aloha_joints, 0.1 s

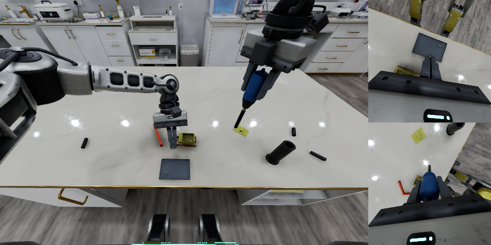R joints 123 46 -103 108 -65 94 -62, 397 -181 1053, 0 -1 -100, -85 -53 0, 37. L joints 92 17 -111 83 -53 83 -116, 358 39 848, -55 -7 -83, -12 99 0, 2. Torso joints 363. Base. Head 0 48. Camera 119 0 1234, 67 0 -74, 0 -100 0
[1.599, 0.297, -1.934, 1.447, -0.930, 1.448, -2.023, 0.01, 2.142, 0.795, -1.790, 1.880, -1.140, 1.645, -1.079, 0.34, 0.363, 0.000, 0.000, 0.000, -0.001, 0.837]

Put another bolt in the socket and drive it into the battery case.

[1.561, 0.334, -1.915, 1.391, -0.867, 1.445, -1.979, 0.00, 2.144, 0.793, -1.789, 1.879, -1.139, 1.646, -1.078, 0.25, 0.363, 0.000, 0.000, 0.000, -0.001, 0.835]
